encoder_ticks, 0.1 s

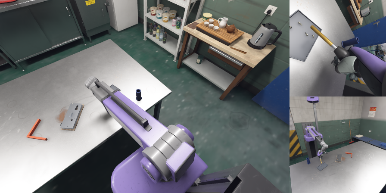R joints -5 75 114 -25 -98 97, 563 -22 65, -31 20 -93, -15 -98 -16, 0, tips 36 66 101, 19 31 74, 5 30 74, -8 26 69, -20 27 70. Torso joints 685. Base. Head -38 55. Camera 13 127 894, 45 -35 -82, -61 -79 0
1991,2905,114,1768,936,3150,0,36,66,101,19,31,74,5,30,74,-8,26,69,-20,27,70,685,0,0,2048,1617,2674

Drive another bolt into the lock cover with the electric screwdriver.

1991,2898,115,1768,943,3154,0,35,70,98,20,30,65,6,30,74,-8,28,52,-17,27,50,685,0,0,2048,1617,2674
